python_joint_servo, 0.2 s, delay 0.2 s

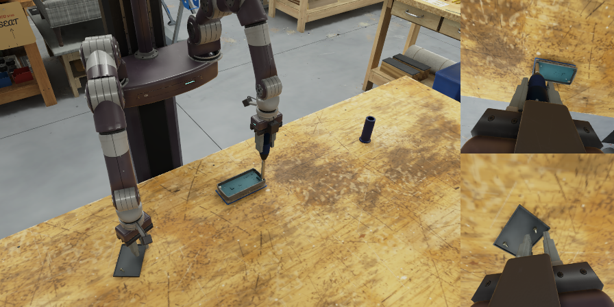R joints 16 69 21 63 0 27 148, 508 -312 791, -1 1 -100, -27 96 1, 26. L joints -1 40 15 98 0 27 2, 468 180 950, 0 0 -100, 0 -100 0, 37. Torso joints 793. Base. Camera 1256 -453 1767, -65 41 -65, 53 85 0
right.servo_j([0.273, 1.202, 0.365, 1.093, 0.006, 0.480, 2.585])
right.gripper.move(0.026)
left.servo_j([-0.023, 0.701, 0.256, 1.719, -0.004, 0.463, 0.031])
left.gripper.move(0.037)
torso.move(0.793)
base.move(0.000, 0.000, 0.000)

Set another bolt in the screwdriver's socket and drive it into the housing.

left.servo_j([-0.023, 0.705, 0.257, 1.716, -0.002, 0.461, 0.029])
left.gripper.move(0.027)
